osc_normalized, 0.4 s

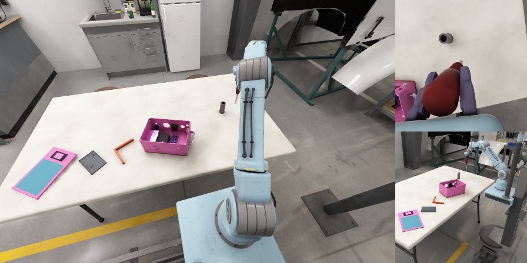R 718 -297 1087, 34 -6 -94, -15 -99 1, 34. Base. Camera 14 165 1568, 61 -16 -78, -25 -97 0

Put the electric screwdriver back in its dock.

[0.154, 0.091, -0.066, -0.009, -0.054, -0.001, 1.00, 0.000, 0.000, 0.000]
